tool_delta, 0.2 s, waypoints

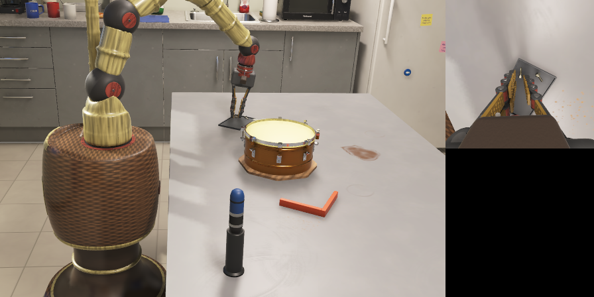R 77 663 1967, -13 99 5, 99 13 -1, 17. Base. Camera 694, 1 39 92, 100 -3 0

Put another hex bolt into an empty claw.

R500501506501500501500 B500499500
